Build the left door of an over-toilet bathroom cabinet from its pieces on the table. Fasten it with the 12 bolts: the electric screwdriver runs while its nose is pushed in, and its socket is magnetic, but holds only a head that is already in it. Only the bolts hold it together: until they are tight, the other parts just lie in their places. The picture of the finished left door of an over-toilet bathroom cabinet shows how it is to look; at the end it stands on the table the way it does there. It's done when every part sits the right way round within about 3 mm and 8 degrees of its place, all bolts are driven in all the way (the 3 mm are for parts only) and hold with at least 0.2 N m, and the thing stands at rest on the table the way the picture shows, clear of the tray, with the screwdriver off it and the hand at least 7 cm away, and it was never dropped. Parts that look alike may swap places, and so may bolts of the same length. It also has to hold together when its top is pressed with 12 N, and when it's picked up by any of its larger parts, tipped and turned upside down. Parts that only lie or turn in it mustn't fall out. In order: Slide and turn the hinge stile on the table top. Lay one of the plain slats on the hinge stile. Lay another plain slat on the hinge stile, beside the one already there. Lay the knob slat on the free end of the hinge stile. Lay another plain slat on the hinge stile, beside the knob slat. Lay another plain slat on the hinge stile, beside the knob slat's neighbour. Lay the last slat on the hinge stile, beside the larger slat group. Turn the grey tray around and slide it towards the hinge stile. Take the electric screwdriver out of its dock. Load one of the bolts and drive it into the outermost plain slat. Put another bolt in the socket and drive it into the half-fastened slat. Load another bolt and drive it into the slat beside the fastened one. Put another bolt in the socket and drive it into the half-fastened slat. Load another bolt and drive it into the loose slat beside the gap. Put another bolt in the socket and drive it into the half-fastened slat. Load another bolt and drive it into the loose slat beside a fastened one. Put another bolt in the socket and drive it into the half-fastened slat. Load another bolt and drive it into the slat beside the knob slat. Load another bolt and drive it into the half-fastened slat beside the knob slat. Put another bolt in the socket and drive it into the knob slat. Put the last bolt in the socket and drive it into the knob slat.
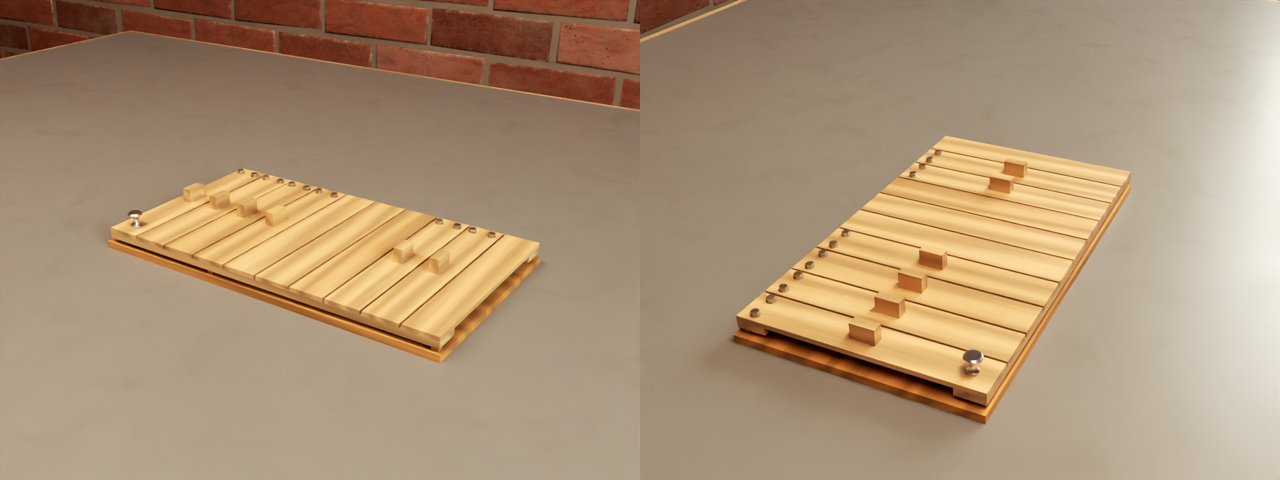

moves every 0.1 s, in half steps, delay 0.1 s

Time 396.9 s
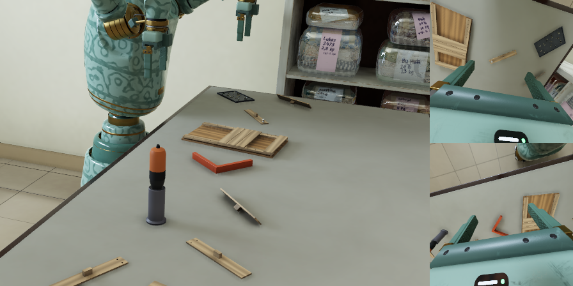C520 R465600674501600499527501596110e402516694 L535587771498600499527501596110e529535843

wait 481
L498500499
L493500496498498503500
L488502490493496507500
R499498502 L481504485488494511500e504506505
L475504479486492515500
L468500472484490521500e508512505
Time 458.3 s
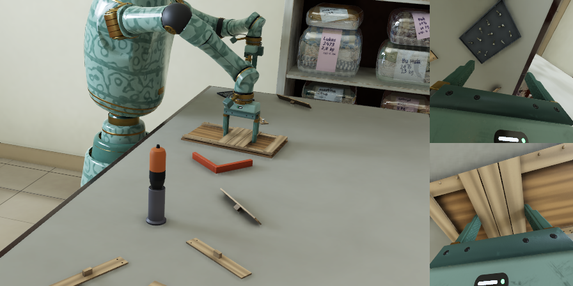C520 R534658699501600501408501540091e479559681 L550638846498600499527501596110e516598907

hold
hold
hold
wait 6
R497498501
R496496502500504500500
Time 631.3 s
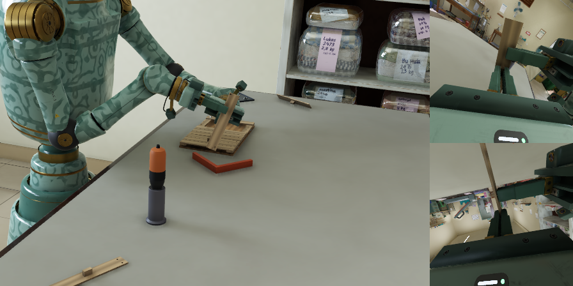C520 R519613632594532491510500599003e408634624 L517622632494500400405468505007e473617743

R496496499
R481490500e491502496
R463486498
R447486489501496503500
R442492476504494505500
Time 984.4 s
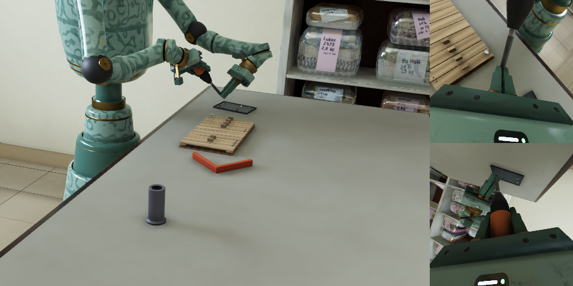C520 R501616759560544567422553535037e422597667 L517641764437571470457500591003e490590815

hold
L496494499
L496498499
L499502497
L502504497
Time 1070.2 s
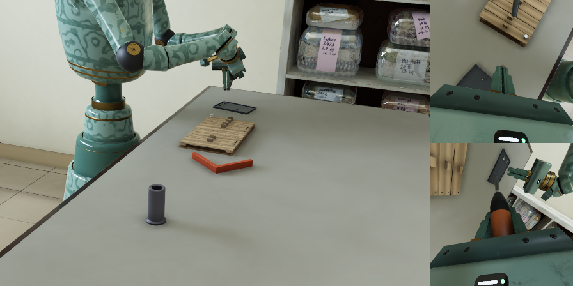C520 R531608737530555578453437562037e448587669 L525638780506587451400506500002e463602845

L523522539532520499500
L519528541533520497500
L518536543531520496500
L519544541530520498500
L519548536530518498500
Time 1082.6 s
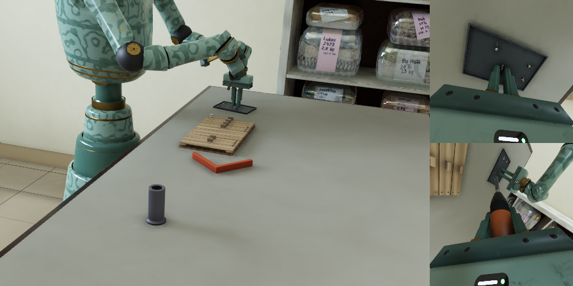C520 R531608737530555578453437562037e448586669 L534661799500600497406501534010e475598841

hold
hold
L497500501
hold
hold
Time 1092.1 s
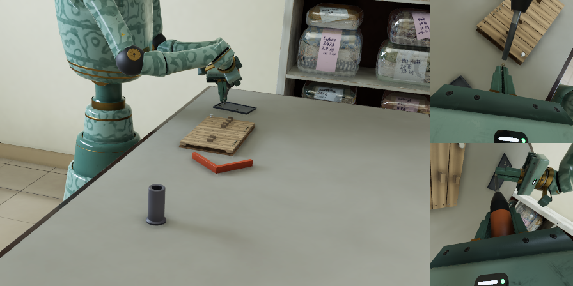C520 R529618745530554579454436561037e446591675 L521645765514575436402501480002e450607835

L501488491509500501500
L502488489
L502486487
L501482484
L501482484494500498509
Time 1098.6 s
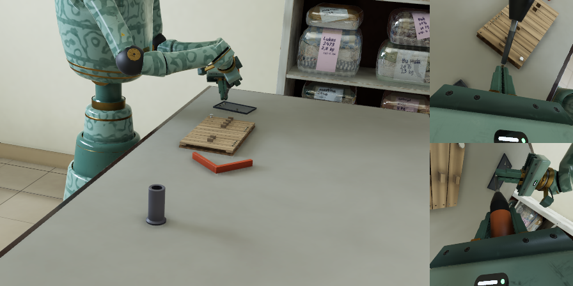C520 R529618745530554579454436561037e446591675 L522642764515570431402501480003e450607836

L501488491
L500486488
L502486487497500501500
L502488487
hold
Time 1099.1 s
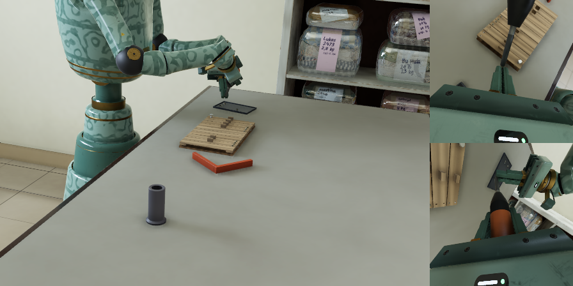C520 R529617744530554579453436561037e446590674 L522641762514572432402500480003e451607835

L503492492
hold
L501494496
L499492497
L498492496
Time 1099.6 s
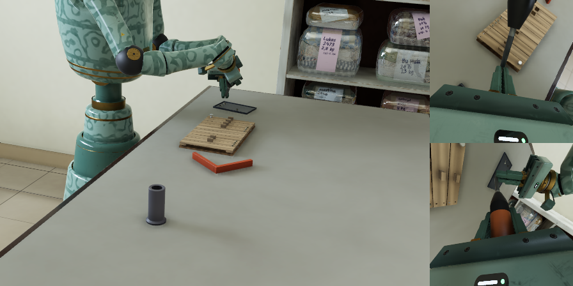C520 R529617744530554579453436562037e446590674 L522641762514571431402500480003e451607835

L498494496
L499500497
L500504500497500501497
R500496500500500500500 L498498499500500500500
hold
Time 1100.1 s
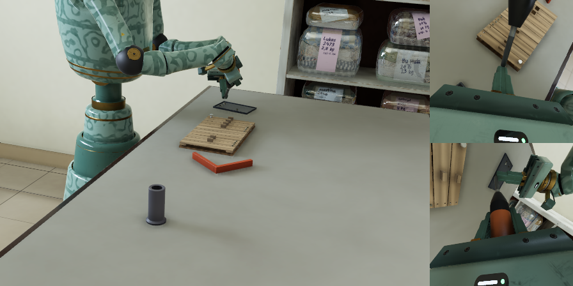C520 R529617744530555578453437562037e447590674 L522641762514571431402500480000e451607835

R498498499
hold
hold
hold
L500498500
hold
hold
R499498502
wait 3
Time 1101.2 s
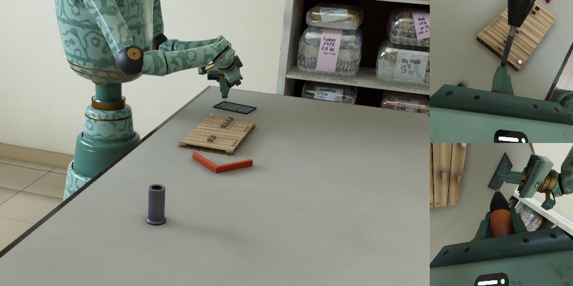C520 R529617744530555578453437562037e446590674 L522641762514571431402500480000e451607835

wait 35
R498498499 L500498500500500500514
R498496496498500499500 L500498500500500500510
R500494493 L497496501
R503490492 L497492505
R503488492 L497488512
R500488493 L495482518500502500500
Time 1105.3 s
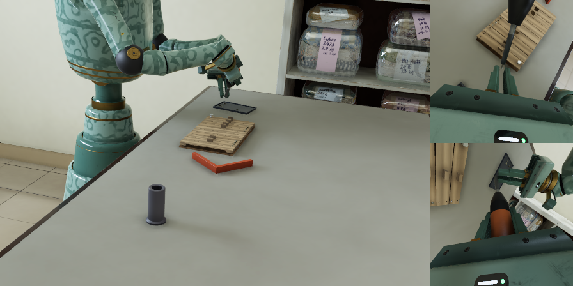C520 R529616743530555578453438562037e447590673 L522640762514571431402500480010e451607835

R501488491 L494482520501510498500
R502486487 L495492516506526499500
R504484486498498499500 L498502511508540498500
R507484486496498499500 L501508510511552498500
R506488487494498498500 L498510511511558498500e572478504
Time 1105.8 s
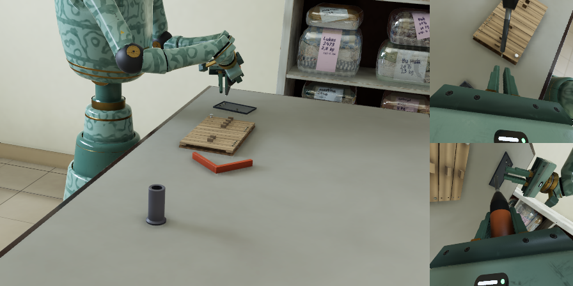C520 R530613740530556577452438563037e448587671 L521638767501574433400502502010e461603842

R507494490492498497500 L497510512512560496500
R509498494491496496500 L498508513512562496500
R509500494488496497500 L502508516513562494500
R510500492486496496500 L503510514512562493500e558476473
R510500492484496495500 L503510514510562492500
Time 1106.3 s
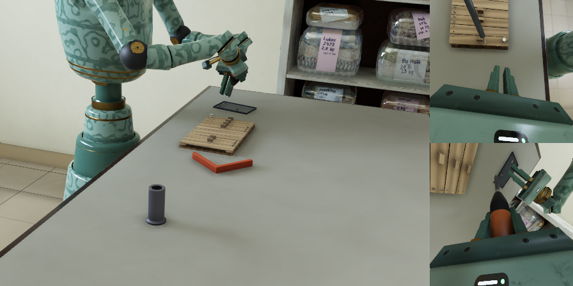C520 R533612737529563572449446567037e451585670 L520641771470582450417503555010e479597838

R509500494484494495500 L505510515510562492500
R510500492484494495500 L506510516509562489500
R512502493486496496500 L506508516508562488500
R510500495484496495500 L506508516506562487500e521488468
R509500494484494495500 L506508516506560487500
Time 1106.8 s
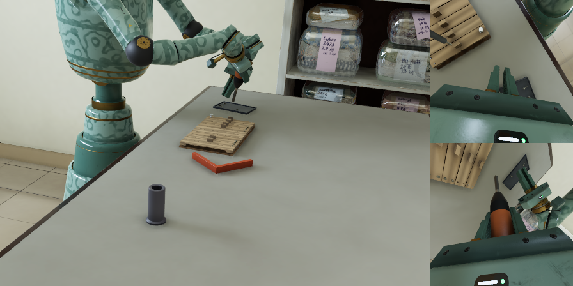C520 R536613735529571564444458571037e455582671 L522644775457588479462503592010e489591830

R510500492484494495500 L507510514503560488500
R510502492484496495500 L509510515502562487500
R510500495486496493500 L510506514500562486500
R510500495484494495500 L511504512499562487500
R510500492484494495500 L511502512496562488500e495506490
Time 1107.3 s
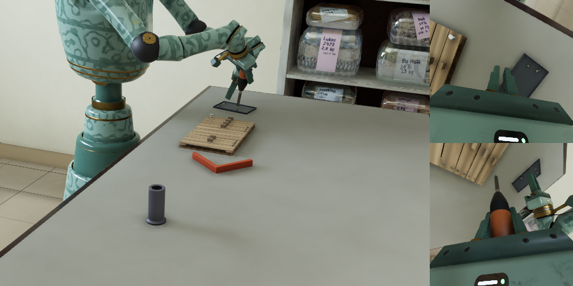C520 R539614734530578555438472574037e459579672 L524647780463593503518504598010e491590826

R513498492486496496500 L512502510496560488500
R512498493486496496500 L510502511494560487500
R512498493484496495500 L511502509493562488500
R510498492484496495500 L512504510492562490500
R510500492484496495500 L513508509491562492500
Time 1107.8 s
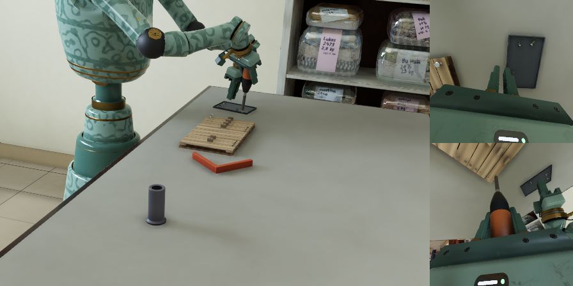C520 R542615732531584544434486574037e463576674 L528647782479597515569504572010e489592827

R510500492484494495500 L512510508488562492500
R509500494486494496500 L510512507487562494500
R508500495489496495500 L509512508487562494500
R507504497491498496500 L510512507489562495500
R505510496491498496500 L508514505488560497500
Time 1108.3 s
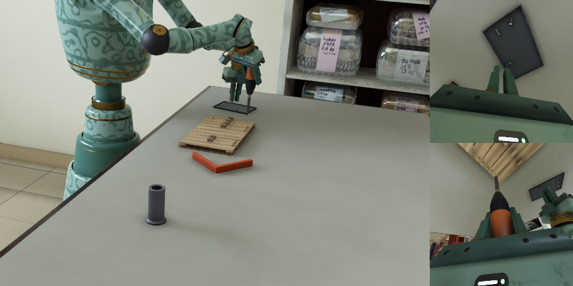C520 R545616730533588535431498572037e465574675 L532651785493599512597504522010e487592833

R503516495492498497500 L507514504487556498500
R499518497 L507512504489550498500
R498516499 L507510504491542499500
R498514499 L503506502494532498500
R498510499 L500504500494520498500
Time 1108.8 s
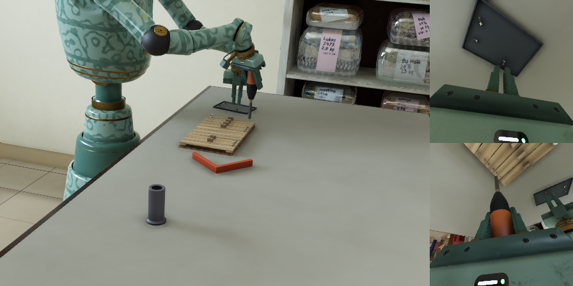C520 R546620729534589531430502571037e465575677 L534654786498600504597503476010e487592838

hold
L500500500498502499500
L500498500
hold
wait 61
R499500502 L499500502499500502500
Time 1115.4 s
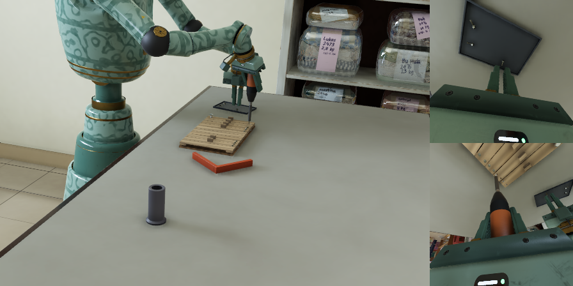C520 R546622729534589531430502571037e465576677 L534655785500600502595501470010e486592839

R498502503 L501504503495500504500
R497504505 L502506504490500505500
R497504505 L501508506490498505500
R499504504 L501508506490498505500
R499502504 L501508503490500505500
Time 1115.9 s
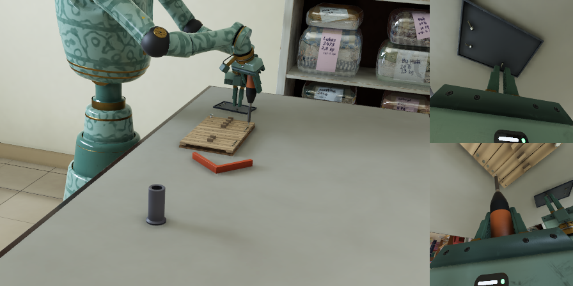C520 R546623730534589531430502571037e465576678 L535657786495600495596503471010e486592841

R501500503 L501508503490500505500
L501508503492498505500
R498498499 L499506502493498503500
L498506499
L500506500
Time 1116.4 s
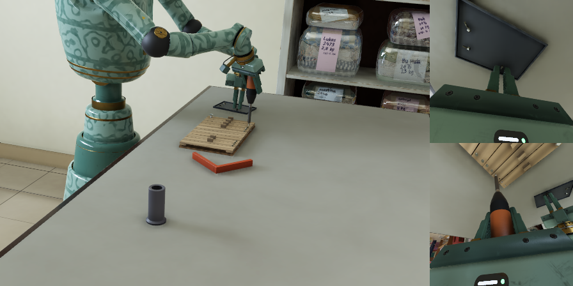C520 R546624731534589531430502571037e465577678 L535659787492599488596505471010e485592841

L500504500
L501504503
L499504502
L500506500
L498506499
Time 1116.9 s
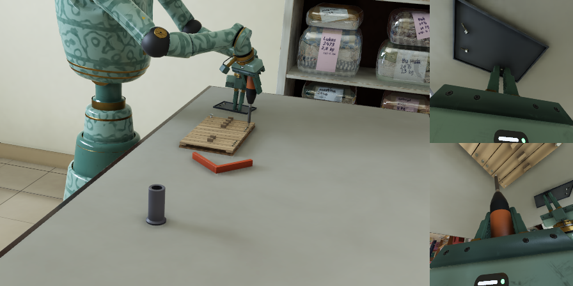C520 R546624731534589531430502571037e465577678 L535660787492599488596504471010e485592841

L500498500
hold
hold
hold
hold
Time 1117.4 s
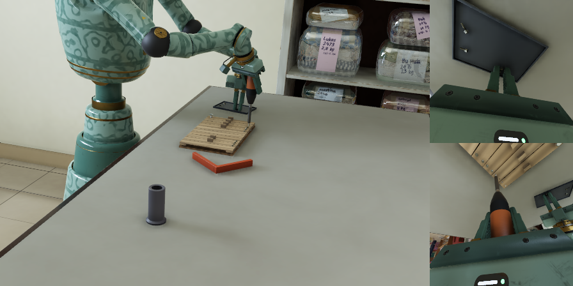C520 R546624731534589531430502571037e465577678 L535660787492599488596504471010e485592841

hold
L498500499500500500497
L498500499500500500509
L499498502500500500497
L500498500500500500497
hold
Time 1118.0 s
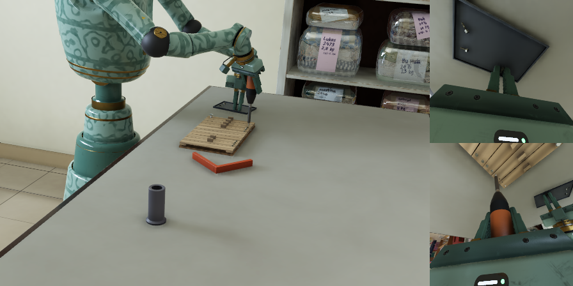C520 R546624731534589531430502571037e465577678 L535660787492599488596505471006e485592841

hold
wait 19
L499498502
L499494504504500498500
L501494506508500495500
L502498508514502493500
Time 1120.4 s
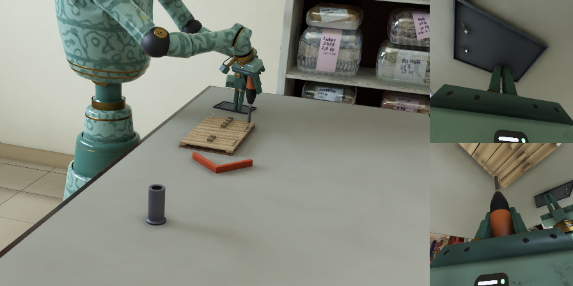C520 R546624731534589531430502571037e465577678 L535660787493599490596504471006e485592841

L503500509515502491500
L505498508514500493500
L503500507510500495500
L501504506507500497505
hold
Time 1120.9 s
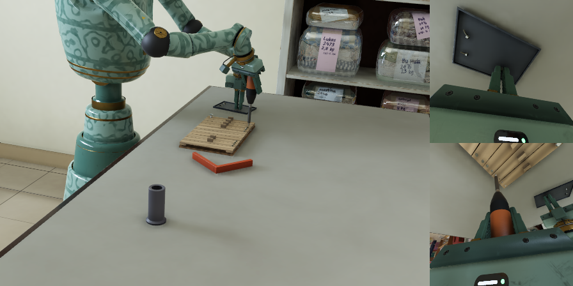C520 R546624731534589531430502571037e465577678 L537660789499600501596502471006e486592840

hold
hold
hold
L497500498
L497500493
